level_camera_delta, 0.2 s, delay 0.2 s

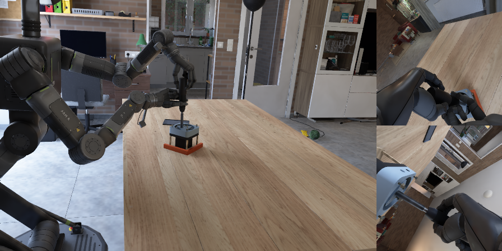R 2 320 1312, 100 2 -6, 7 -3 100, 11, tips 14 35 122, 23 61 124, 6 61 124, -10 43 56, -22 42 51. L -8 248 1312, 0 100 2, -95 -1 30, 26, tips 16 -23 124, 24 -63 125, 6 -65 124, -10 -43 56, -22 -42 51. Base. Camera 536, 2 31 95, 100 -5 0

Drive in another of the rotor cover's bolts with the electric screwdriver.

R494499502500499500490t504523491i498489496m500492496r500500500l500500500 L501499501501500500485t498467488i498513496m500510497r500500500l500500500 B500500500
